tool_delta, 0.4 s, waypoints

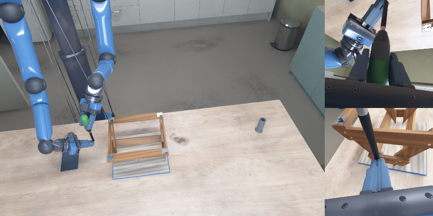R -410 1113 762, 77 50 40, 47 -1 -88, 2. L -399 958 765, -29 76 -58, 89 -1 -46, 38. Base. Camera 2051, -2 74 67, 100 3 0

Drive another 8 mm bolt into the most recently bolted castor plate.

R500500500500500500498 L499499500504500504491 B500500500
